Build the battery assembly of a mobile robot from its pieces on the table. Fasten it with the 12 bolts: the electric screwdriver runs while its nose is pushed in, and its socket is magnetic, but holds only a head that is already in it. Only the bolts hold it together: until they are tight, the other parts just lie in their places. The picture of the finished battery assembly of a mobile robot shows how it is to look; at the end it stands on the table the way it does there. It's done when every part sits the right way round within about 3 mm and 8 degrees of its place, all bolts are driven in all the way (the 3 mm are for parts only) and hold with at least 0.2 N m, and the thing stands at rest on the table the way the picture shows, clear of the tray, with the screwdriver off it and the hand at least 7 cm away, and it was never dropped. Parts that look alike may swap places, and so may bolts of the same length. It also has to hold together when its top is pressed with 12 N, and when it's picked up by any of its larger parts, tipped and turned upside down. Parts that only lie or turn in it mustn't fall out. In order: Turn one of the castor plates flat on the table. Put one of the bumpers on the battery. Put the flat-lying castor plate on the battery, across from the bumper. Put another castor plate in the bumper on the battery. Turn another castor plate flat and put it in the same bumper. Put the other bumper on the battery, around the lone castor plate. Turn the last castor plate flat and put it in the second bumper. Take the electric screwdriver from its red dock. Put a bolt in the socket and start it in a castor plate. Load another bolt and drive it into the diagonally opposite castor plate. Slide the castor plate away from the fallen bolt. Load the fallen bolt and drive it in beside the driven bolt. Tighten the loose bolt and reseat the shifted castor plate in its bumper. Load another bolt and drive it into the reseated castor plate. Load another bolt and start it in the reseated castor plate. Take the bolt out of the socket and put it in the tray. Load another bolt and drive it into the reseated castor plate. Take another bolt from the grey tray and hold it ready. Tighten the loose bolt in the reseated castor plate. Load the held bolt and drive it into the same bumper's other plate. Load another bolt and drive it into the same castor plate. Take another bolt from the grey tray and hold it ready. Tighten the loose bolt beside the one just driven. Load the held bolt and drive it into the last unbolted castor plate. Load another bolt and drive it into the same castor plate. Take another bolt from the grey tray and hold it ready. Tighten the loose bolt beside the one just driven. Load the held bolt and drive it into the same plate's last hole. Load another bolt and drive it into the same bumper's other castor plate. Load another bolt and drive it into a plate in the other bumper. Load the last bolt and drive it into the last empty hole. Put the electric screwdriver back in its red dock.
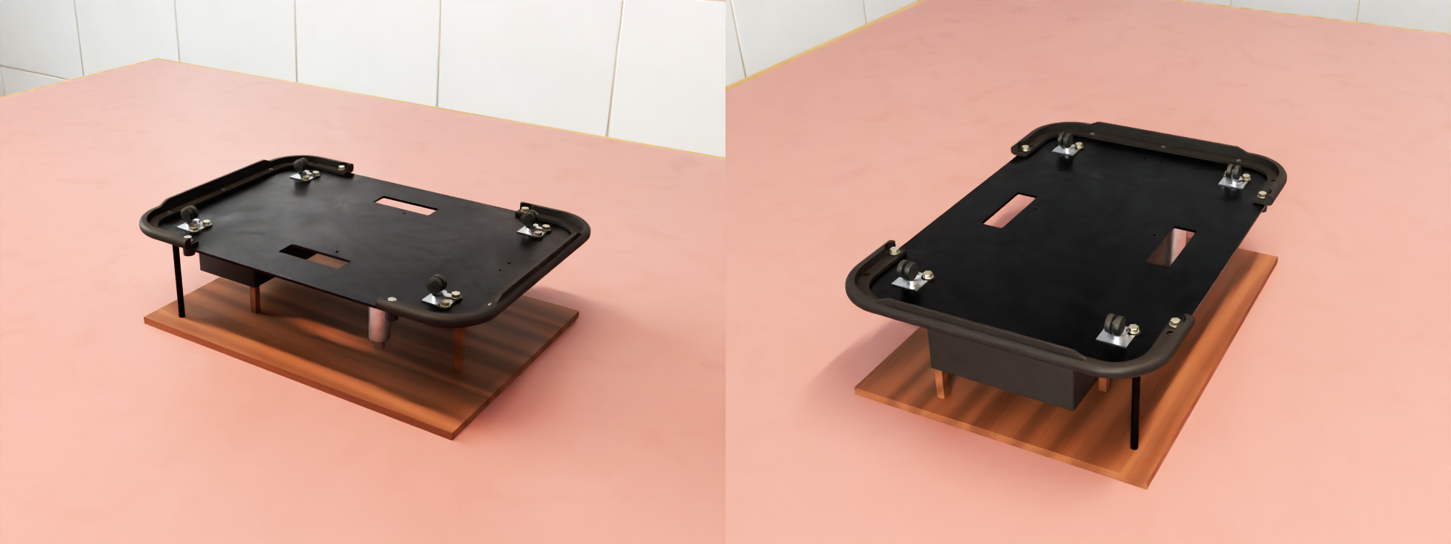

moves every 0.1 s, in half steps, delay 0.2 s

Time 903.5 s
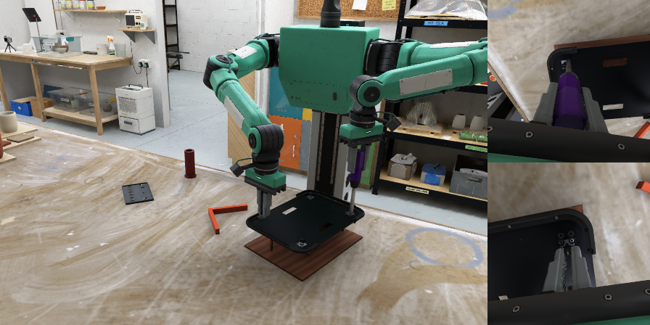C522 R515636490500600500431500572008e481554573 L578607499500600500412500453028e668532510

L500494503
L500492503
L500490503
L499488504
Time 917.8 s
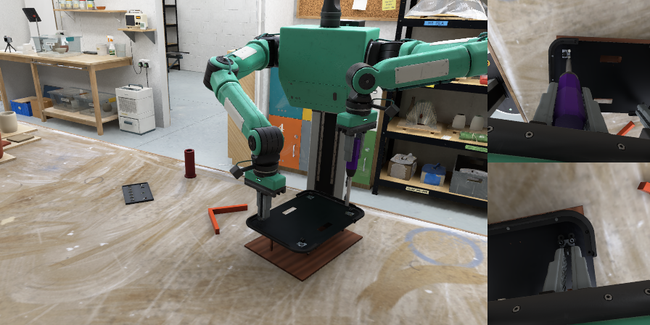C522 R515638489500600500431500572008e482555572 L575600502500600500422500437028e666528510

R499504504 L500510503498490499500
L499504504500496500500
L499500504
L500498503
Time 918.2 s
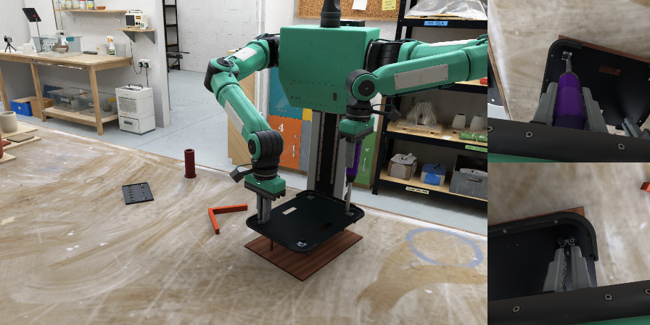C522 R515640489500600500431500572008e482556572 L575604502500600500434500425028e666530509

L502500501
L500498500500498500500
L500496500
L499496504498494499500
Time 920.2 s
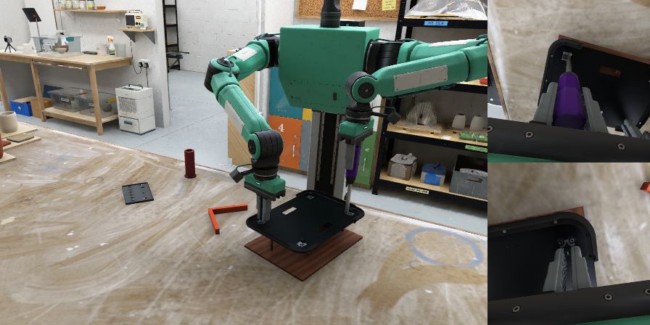C522 R515640489500600500431500572008e482556572 L575605502500600500435500424028e666530509

R498498503
hold
hold
hold
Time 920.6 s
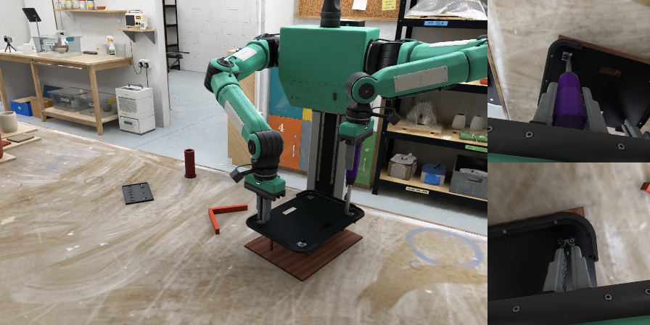C522 R514640489500600500431500572008e482556572 L575605502500600500434500424028e666530509

hold
hold
hold
hold
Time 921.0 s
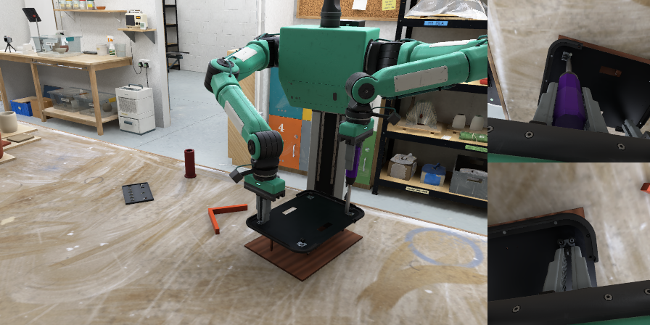C522 R514640489500600500431500572008e482556572 L575605502500600500434500424028e666530509

hold
hold
hold
hold
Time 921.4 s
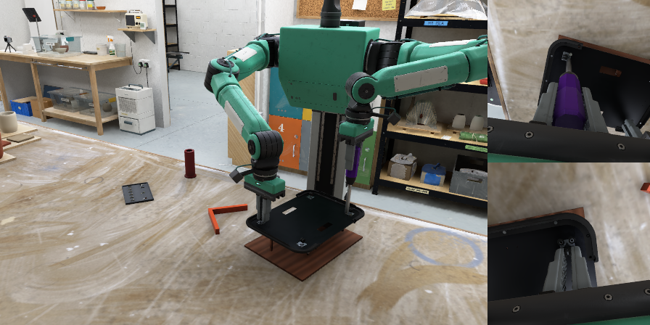C522 R514640489500600500431500572008e482556572 L575605502500600500434500424028e666530509

hold
hold
hold
hold
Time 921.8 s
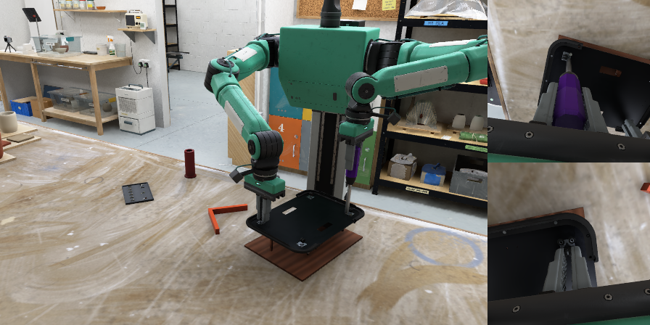C522 R514640489500600500431500572008e482556572 L575605502500600500434500424028e666530509

hold
hold
hold
hold
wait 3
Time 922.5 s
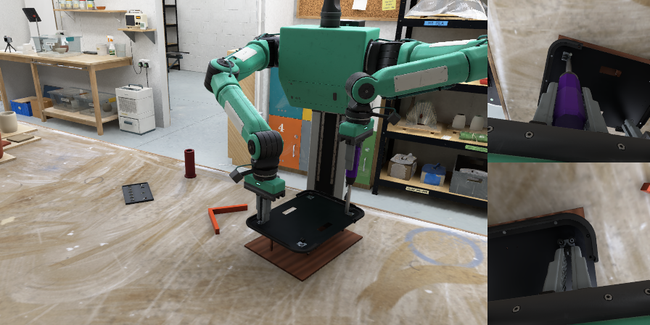C522 R514640489500600500431500572008e482556572 L575605502500600500434500424028e666530509

hold
hold
hold
hold
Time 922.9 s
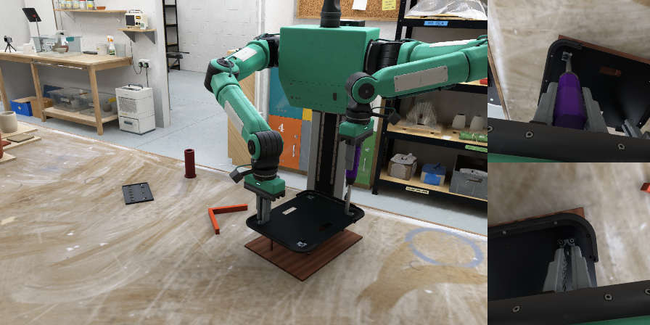C522 R514640489500600500431500572008e482556572 L575605502500600500434500424028e666530509

hold
hold
hold
hold
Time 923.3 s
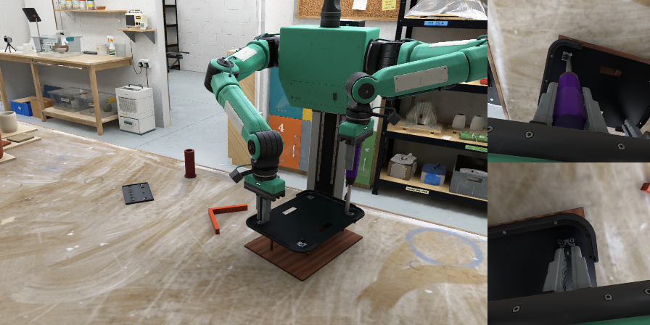C522 R514640489500600500431500572008e482556572 L575605502500600500434500424028e666530509

hold
hold
hold
hold
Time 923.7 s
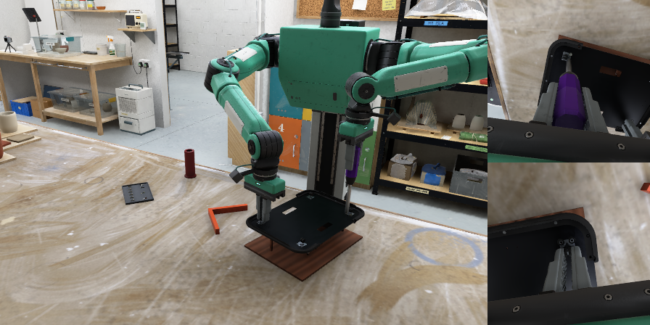C522 R514640489500600500431500572008e482556572 L575605502500600500434500424028e666530509

hold
hold
hold
hold
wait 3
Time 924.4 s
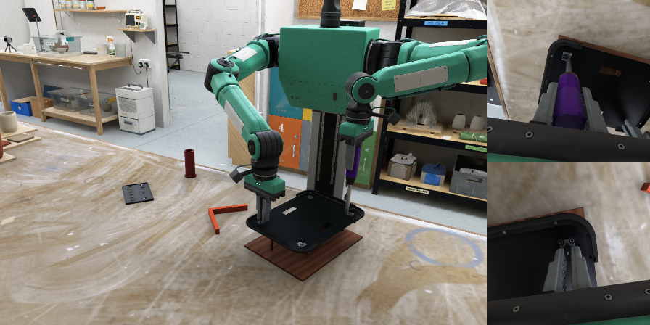C522 R514640489500600500431500572008e482556572 L575605502500600500434500424028e666530509

hold
hold
hold
hold
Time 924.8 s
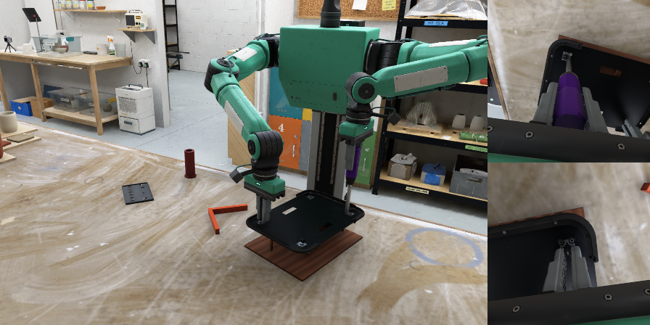C522 R514640489500600500431500572008e482556572 L575605502500600500434500424028e666530509

hold
hold
hold
hold
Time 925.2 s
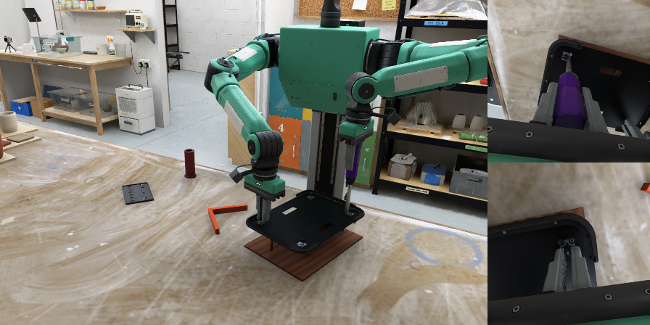C522 R514640489500600500431500572008e482556572 L575605502500600500434500424028e666530509

hold
hold
hold
hold
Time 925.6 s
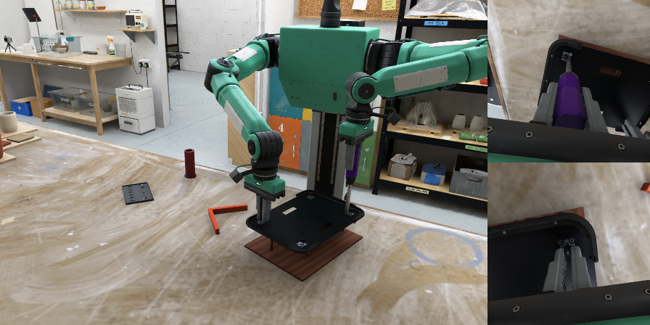C522 R514640489500600500431500572008e482556572 L575605502500600500434500424028e666530509

hold
hold
hold
hold
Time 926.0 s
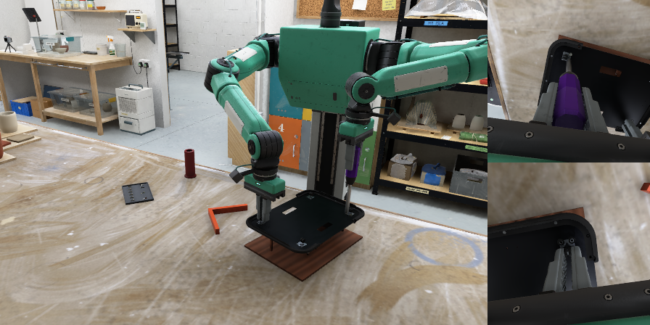C522 R514640489500600500431500572008e482556572 L575605502500600500434500424028e666530509

hold
hold
hold
hold
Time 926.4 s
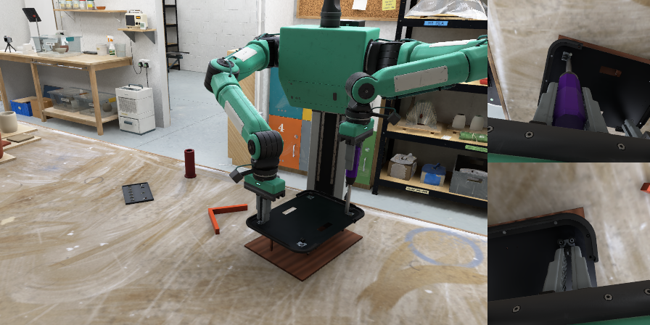C522 R514640489500600500431500572008e482556572 L575605502500600500434500424028e666530509

hold
hold
hold
hold
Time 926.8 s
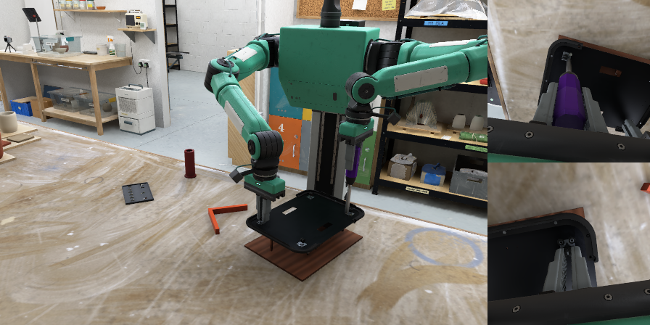C522 R514640489500600500431500572008e482556572 L575605502500600500434500424028e666530509

hold
hold
hold
hold
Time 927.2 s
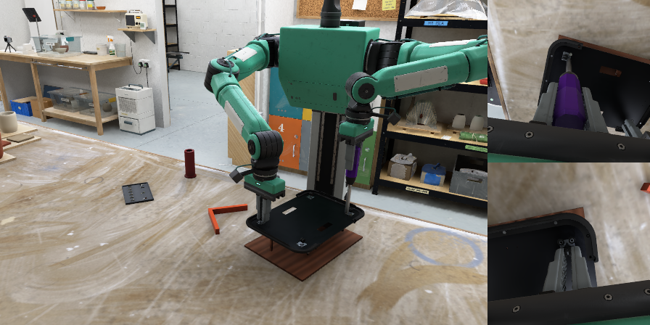C522 R514640489500600500431500572008e482556572 L575605502500600500434500424028e666530509

hold
hold
hold
hold
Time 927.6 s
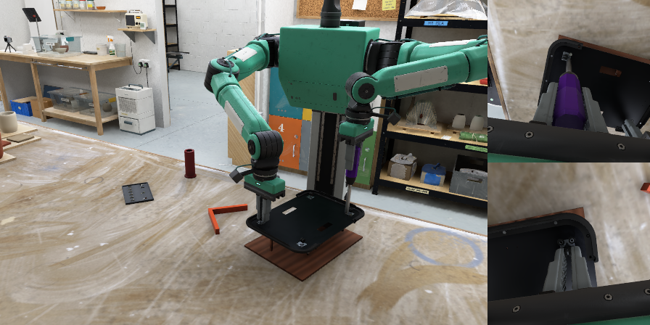C522 R514640489500600500431500572008e482556572 L575605502500600500434500424028e666530509

hold
hold
hold
hold
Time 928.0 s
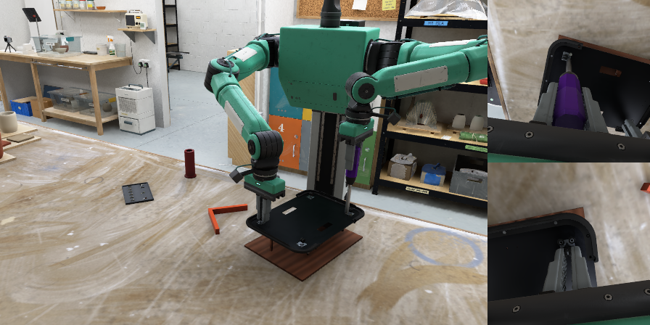C522 R514640489500600500431500572008e482556572 L575605502500600500434500424028e666530509

hold
hold
hold
hold
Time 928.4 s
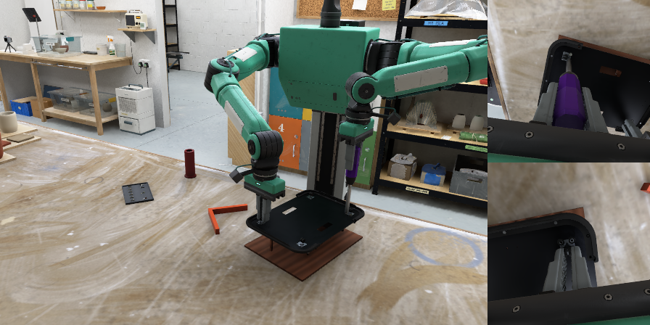C522 R514640489500600500431500572008e482556572 L575605502500600500434500424028e666530509

hold
hold
hold
hold
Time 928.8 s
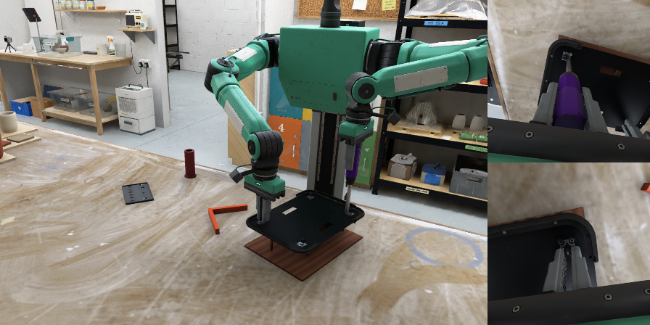C522 R514640489500600500431500572008e482556572 L575605502500600500434500424028e666530509

hold
hold
hold
R500498503500498500514
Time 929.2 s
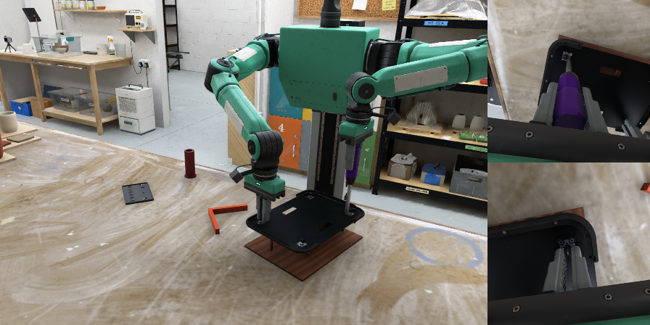C522 R514640489500600500431500572008e482556572 L575605502500600500434500424028e666530509

hold
hold
hold
R499496504
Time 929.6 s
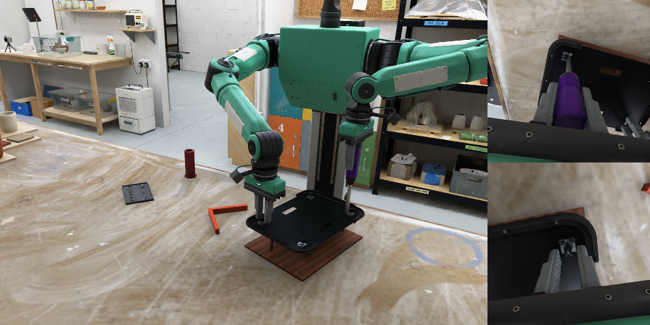C522 R515640489500600500430500571022e482556572 L575605502500600500434500424028e666530509

R499492504 L500498503
R498488503 L500500503
R496482505 L499504504
R492478507500502500496 L499506504
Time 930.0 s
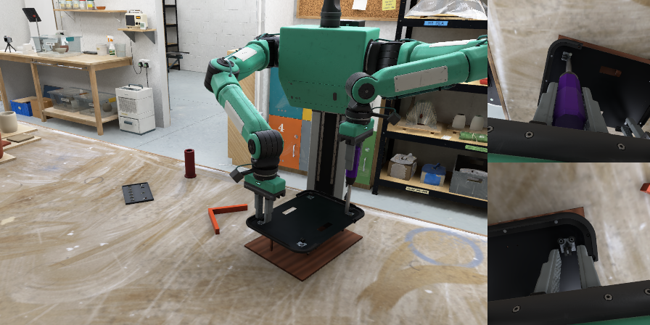C522 R514640489500600500430500571022e482556572 L575605502500600500434500425028e666530509

R483478517501504498500 L499506504
R469480529502504497496 L499506504
R453484543502504497500e445480527 L499506504
R446490552502506497496 Le494502498
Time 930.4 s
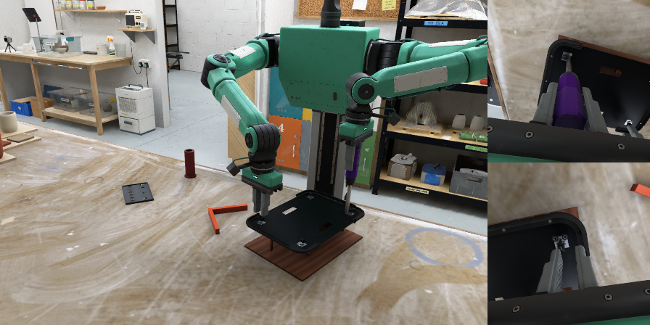C522 R512636492500600501431500573014e479553573 L575606502500600500434499424028e666530509

R435500561502508497500 L501506506
R426508567504508495500
R422518569505508494500 L500508503
R418512567504508495500 L499506502
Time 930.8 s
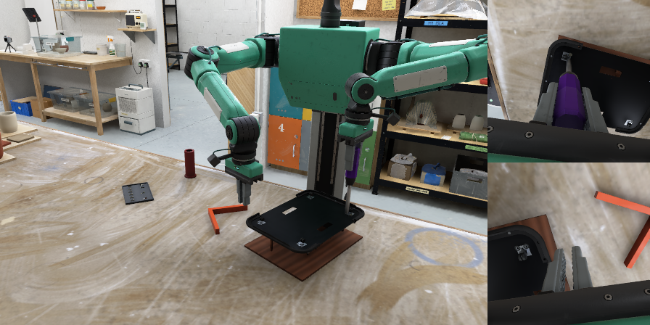C522 R499635503503600502435500576010e465548581 L575606502500600499435499424028e666530509

R418510567504508495500
R417510568504508495503 L500506503
R419510569504508495503
R422510572505508496497 L500506503
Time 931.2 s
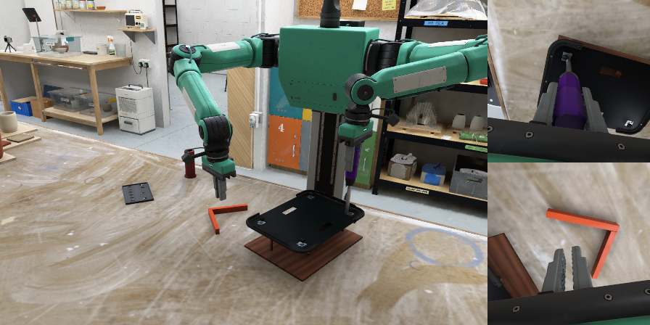C522 R481638517507600504440501580010e450548594 L575606502500600500434500424028e665530509

R422512575505508496500 L502508504
R421512576504510495500
R422512575504510495500
R422514572504508495500
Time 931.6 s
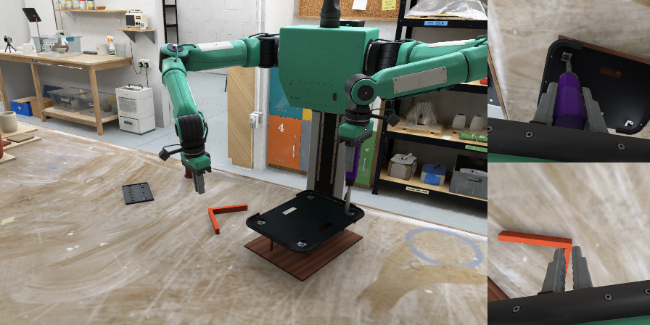C522 R464640532510599506445500583010e438549610 L575607502500600499434499424028e666530509

R422516569504508495500
R419514569504508495503
R420512571504508495503
R422512572504508495497 L500506503
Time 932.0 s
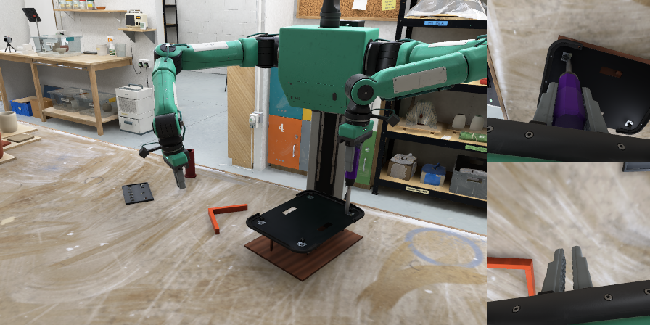C522 R447644548515599508451500587012e429551626 L575607502500600499434499424028e666530509

R422514572504510495500e485504554
R423514567502510497500
R425516564501508496500
R429518562502506494500
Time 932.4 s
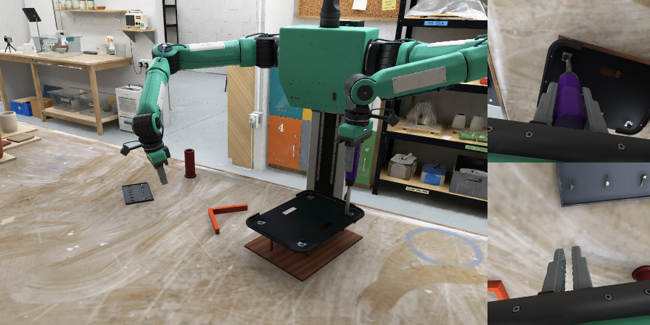C522 R429647563519598509457500590009e425552640 L575607502500600499435500424028e665530509

R437518558502506497500
R447516548502506497503
R461514536501504498503
R472512524501504498497
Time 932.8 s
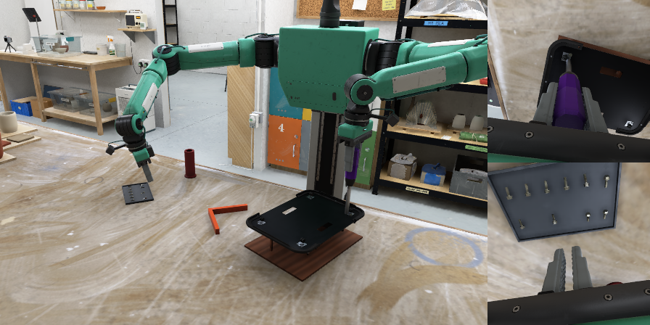C522 R414651576523597509461501592009e423554650 L575607502500600499435500424028e665530509

R485508514
R495506506
R500502503
hold
